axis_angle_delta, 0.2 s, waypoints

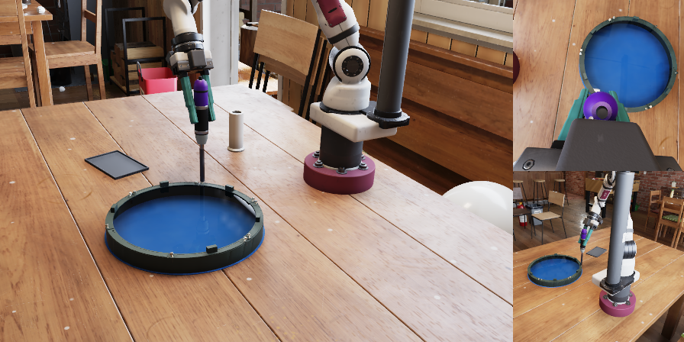R 332 -55 188, 0 48 -88, 100 3 2, 30. Camera 787 1018 585, -44 -80 -41, -88 47 3

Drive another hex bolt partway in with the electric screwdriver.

position: 0.2 0.9 -0.2; rotation: -0.95 0.31 0.00 3.2; gripper: 0.0
